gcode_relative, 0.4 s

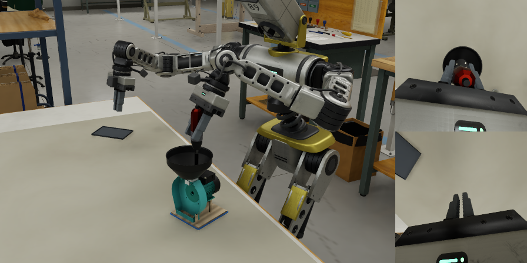R 463 -400 192, 20 0 -98, 0 100 0, 9. L 552 109 274, 47 -12 -87, -26 -97 -1, 30. Base. Camera 1278 920 724, -62 -68 -38, -74 67 1

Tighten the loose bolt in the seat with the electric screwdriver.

T1 G91 G1 X0.0 Y0.0 Z0.0 A0.0 B0.0 C0.0 S9.5
T2 G91 G1 X0.0 Y0.0 Z0.0 A0.0 B0.0 C0.0 S0.1
